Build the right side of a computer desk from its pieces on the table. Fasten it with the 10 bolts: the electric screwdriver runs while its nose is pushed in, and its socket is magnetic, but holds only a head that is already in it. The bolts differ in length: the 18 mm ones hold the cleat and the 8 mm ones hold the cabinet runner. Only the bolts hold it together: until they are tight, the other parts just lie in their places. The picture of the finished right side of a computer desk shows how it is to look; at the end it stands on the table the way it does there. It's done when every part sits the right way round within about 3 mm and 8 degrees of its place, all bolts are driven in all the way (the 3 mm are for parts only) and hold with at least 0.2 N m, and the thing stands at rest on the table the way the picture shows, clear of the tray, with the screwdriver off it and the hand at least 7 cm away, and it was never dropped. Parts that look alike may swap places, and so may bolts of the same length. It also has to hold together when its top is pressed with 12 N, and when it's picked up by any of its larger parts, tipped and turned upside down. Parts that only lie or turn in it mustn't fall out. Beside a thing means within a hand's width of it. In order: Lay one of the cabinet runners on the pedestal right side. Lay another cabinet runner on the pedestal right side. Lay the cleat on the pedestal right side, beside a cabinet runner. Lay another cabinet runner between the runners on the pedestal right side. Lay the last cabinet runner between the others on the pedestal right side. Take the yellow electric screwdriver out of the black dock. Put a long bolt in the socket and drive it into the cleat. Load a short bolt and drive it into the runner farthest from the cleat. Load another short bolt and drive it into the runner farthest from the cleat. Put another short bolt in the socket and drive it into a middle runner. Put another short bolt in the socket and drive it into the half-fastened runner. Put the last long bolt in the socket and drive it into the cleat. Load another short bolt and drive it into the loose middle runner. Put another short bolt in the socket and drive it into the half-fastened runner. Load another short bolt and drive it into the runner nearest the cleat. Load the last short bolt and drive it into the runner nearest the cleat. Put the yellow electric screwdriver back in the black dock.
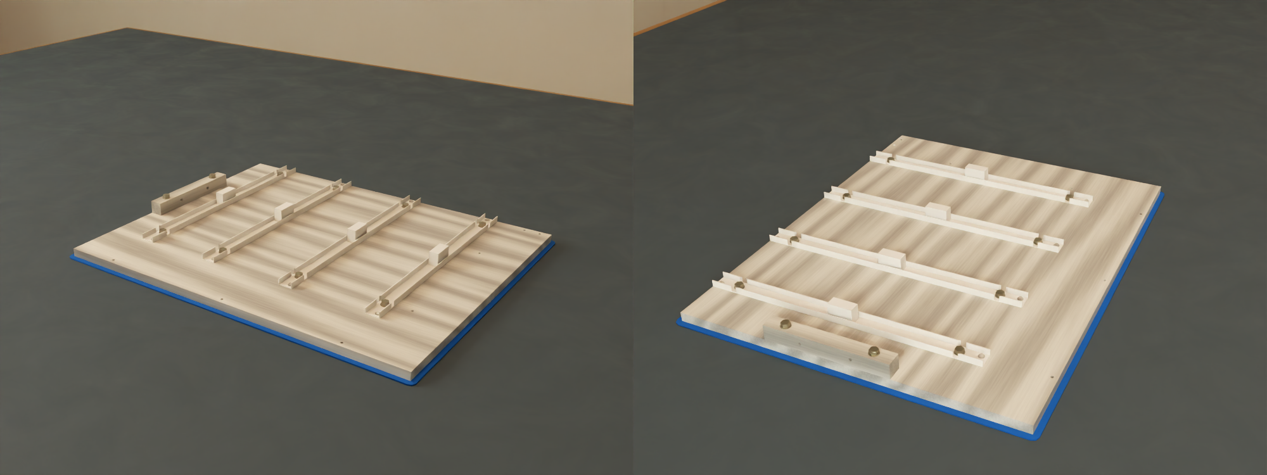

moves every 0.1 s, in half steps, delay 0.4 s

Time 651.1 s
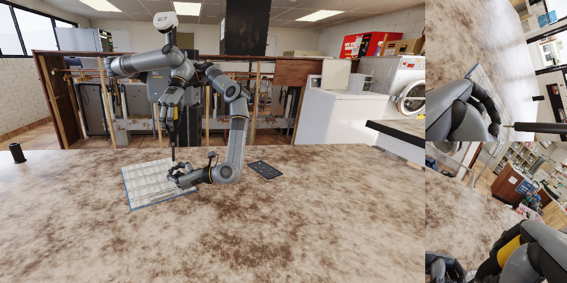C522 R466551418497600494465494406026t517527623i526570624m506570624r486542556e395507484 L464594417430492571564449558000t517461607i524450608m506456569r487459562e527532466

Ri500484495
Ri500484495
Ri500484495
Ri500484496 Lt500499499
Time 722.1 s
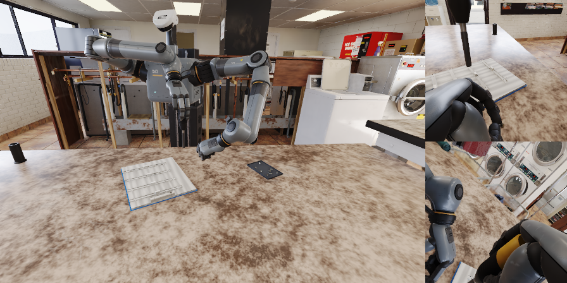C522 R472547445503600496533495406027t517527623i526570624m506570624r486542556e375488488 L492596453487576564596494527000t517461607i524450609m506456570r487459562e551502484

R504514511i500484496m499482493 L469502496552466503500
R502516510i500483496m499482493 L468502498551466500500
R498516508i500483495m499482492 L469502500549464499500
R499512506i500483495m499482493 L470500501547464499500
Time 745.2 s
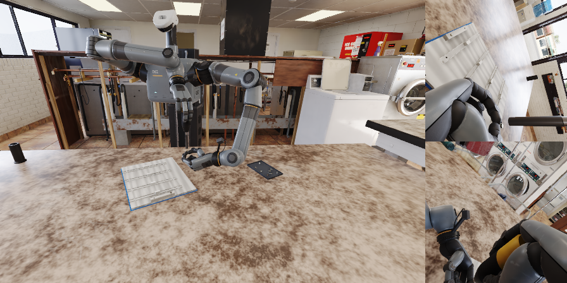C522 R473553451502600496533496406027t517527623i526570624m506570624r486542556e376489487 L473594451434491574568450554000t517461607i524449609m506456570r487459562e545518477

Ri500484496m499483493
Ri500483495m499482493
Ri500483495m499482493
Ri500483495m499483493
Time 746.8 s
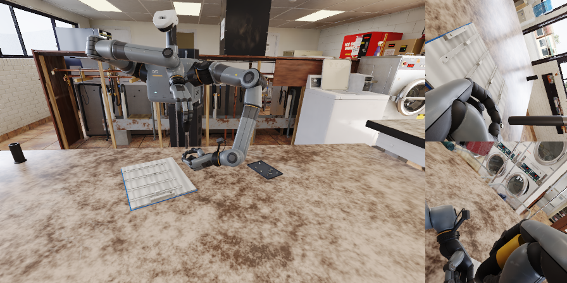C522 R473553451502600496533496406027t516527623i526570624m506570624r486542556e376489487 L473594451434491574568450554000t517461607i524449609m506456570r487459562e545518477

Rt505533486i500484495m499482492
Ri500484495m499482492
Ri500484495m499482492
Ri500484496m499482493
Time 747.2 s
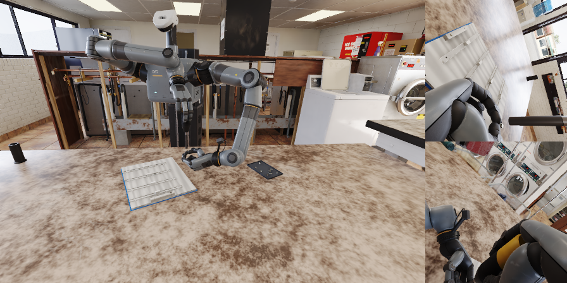C522 R473553451502600496533496406027t516527623i526570624m506570624r486542556e376489487 L473594451434491574568450554000t517461607i524449609m506456570r487459562e545518477

Ri500484496m499482493
Ri500484496m499482493
Ri500484495m499482493
Ri500484495m499482493
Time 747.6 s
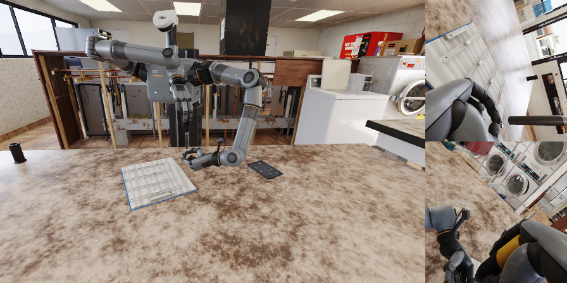C522 R473553451502600496533496406027t517527623i526570624m506570624r486542556e376489487 L473594451434491574568450554000t517461607i524449609m506456570r487459562e545518477

Ri500484495m499482493
Ri500484496m499482493
Ri500484496m499482493
Ri500484496m499482493
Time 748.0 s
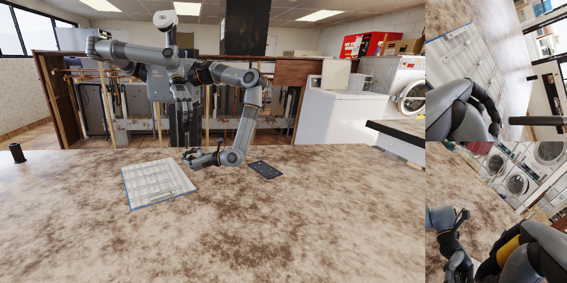C522 R473553451502600496533496406027t517527623i526570624m506570624r486542556e376489487 L473594451434491574568450554000t517461607i524449609m506456570r487459562e545518477

Ri500483495m499482492
Ri500483495m499482492
Ri500483495m499482492
Ri500484495m499482493
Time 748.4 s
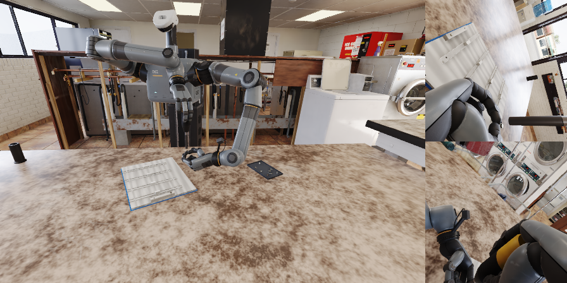C522 R473553451502600496533496406027t517527623i526570624m506570624r486542556e376489487 L473594451434491574568450554000t517461607i524449609m506456570r487459562e545518477

Ri500484495m499482493
Ri500484496m499482493
Ri500484496m499482493
Ri500484496m499482493
Ri500483495m499482492
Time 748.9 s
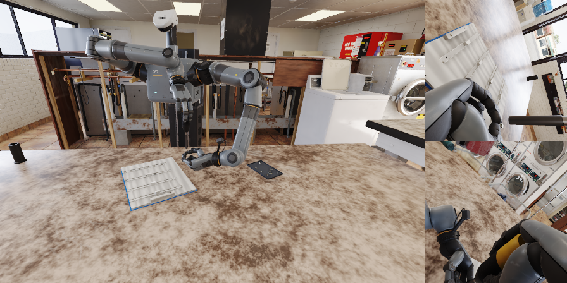C522 R473553451502600496533496406027t517527623i526570624m506570624r486542556e376489487 L473594451434491574568450554000t517461607i524449609m506456570r487459562e545518477

Ri500483495m499482492
Ri500484495m499482492
Ri500484495m499482493
Ri500484496m499482493
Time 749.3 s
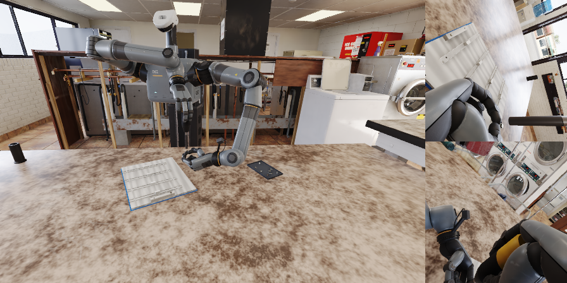C522 R473553451502600496533496406027t517527623i526570624m506570624r486542556e376489487 L473594451434491574568450554000t517461607i524449609m506456570r487459562e545518477

Ri500484496m499482493
Ri500484496m499482493
Rt505533486i500484495m499482492
Ri500483495m499482492
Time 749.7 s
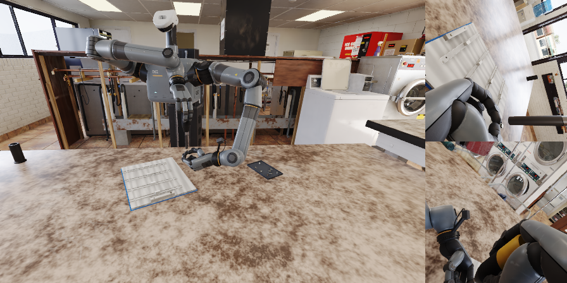C522 R473553451502600496533496406027t517527623i526570624m506570624r486542556e376489487 L473594451434491574568450554000t517461607i524449609m506456570r487459562e545518477

Ri500483495m499482492
Ri500484496m499483493
Ri500484495m499483493
Ri500484495m499483493
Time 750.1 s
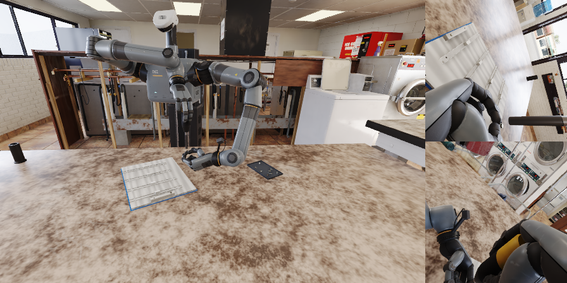C522 R473553451502600496533496406027t517527623i526570624m506570624r486542556e376489487 L473594451434491574568450554000t517461607i524449609m506456570r487459562e545518477

Ri500484495m499483493
Ri500484496m499483493
Ri500484496m499483493
Ri500484496m499483493
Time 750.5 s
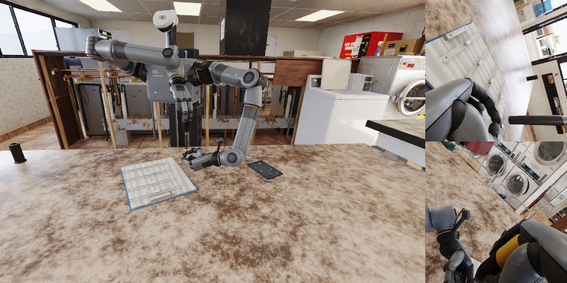C522 R473553451502600496533496406027t517527623i526570624m506570624r486542556e376489487 L473594451434491574568450554000t517461607i524449609m506456570r487459562e545518477

Ri500483495m499483493
Ri500483495m499483493
R501504507i500483495m499483493
R500512513i500484495m499483493
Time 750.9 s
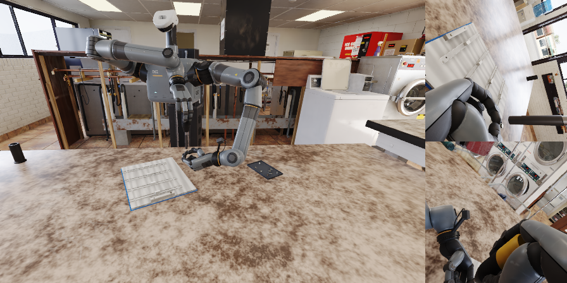C522 R473553451502600496533496406027t518527623i526570624m506570624r486542556e376489487 L473594451434491574568450554000t517461607i524449609m506456570r487459562e545518477

R501512512i500484495m499483493
R500506504i500484496m499483493 L499498502
R499504502i500484496m499483493
R500502500i500484496m499483493
Ri500483495m499483493
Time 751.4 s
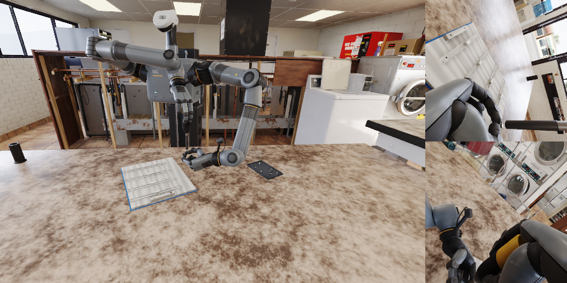C522 R473555452502600496533495406027t518527623i526570624m506570624r486542556e377489487 L473594451434491574568450554000t517461607i524449609m506456570r487459562e545518477

R501498498t503533486i500483495m499483493 L500498500
R502498501500494500500i500483495m499483493
R502498505498488499500i500483495m499483493
R498498504498488499500i500484495m499482493
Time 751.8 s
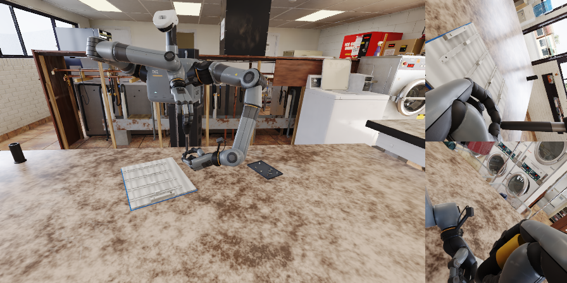C522 R474556452502600496533496406027t518527623i526570624m506570624r486542556e377490487 L473594451434491574567450554000t517461607i524449609m506456570r487459562e545518477

R493500501500488500500i500484496m499482493
R496500500500490500500i500484496m499482493
R501500498500494500500i500484496m499482493
R503498499i500483496m499482493
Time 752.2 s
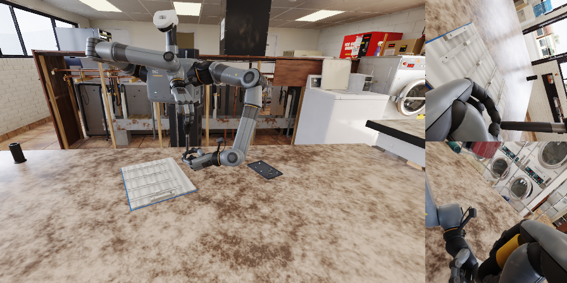C522 R474556453503600496539495408027t517527623i526570624m506570624r486542556e376490487 L473594451434491574568450554000t517461607i524449609m506456570r487459562e545518477

R502498505500502500500i500483496m499482493
R498498504500506500500i500483496m499482493
R496498500500510500500i500483495m499482493 Lt501499500
R499498497500514500500t505533486i500483495m499482493
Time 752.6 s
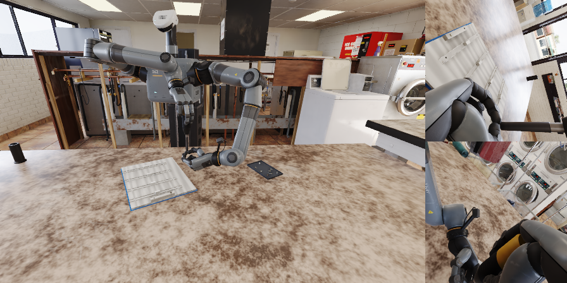C522 R473556452503600496544495410027t517527623i526570624m506570624r486542556e374491487 L473594451434491574567450554000t517461607i524449609m506456570r487459562e545518477

R505498498500514500500i500483495m499482493
R505498503500514500500i500484495m499482493
R501496507500516500500i500484495m499482493
R496498503500516500500i500484495m499482493
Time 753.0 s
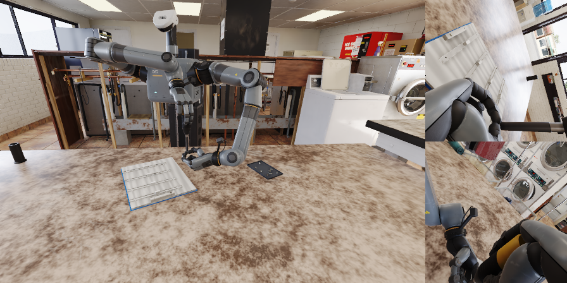C522 R473556452503600496538495407027t517527623i526570625m506570624r486542556e375490487 L473594451434491574567450554000t517461607i524449609m506456570r487459562e545518477

R497498496500512500500i500484495m499482493
R502498496500508500500i500483496m499482493
R506498501500506500500i500483496m499482493
R502498505i500483496m499482493
